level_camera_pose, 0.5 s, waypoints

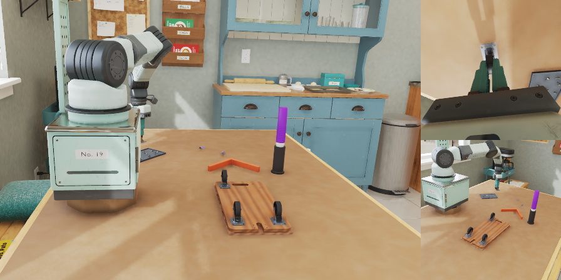R -292 407 1591, 0 100 -1, 87 0 -49, 11. Camera 453, 1 26 97, 100 -4 0
R427602648500600499587500451011

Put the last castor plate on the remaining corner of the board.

R435592646500600500582500442000
